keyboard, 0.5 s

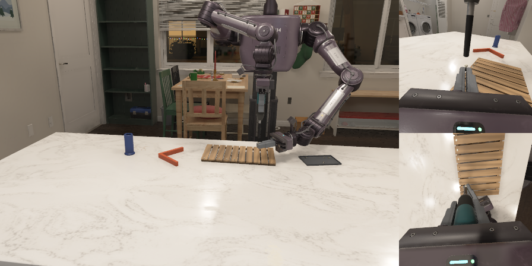R 246 277 1222, 0 100 0, 16 0 99, 33. L 253 438 1226, -96 11 -27, -27 0 96, 2. Base. Camera 1273, 0 30 95, 100 0 0

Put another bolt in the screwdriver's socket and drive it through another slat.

R> a1 f13 w1 x33 L> z3
